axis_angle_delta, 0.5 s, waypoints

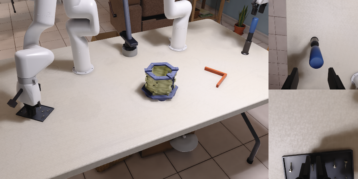R 353 -650 799, 14 -16 -98, -76 -66 -1, 11. L 305 698 1045, 0 0 -100, 10 -99 0, 56. Camera 1307 -566 1572, -72 33 -62, 42 91 0

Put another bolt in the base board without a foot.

right position: 0.1 0.0 -0.8
left position: 0.0 0.0 0.0
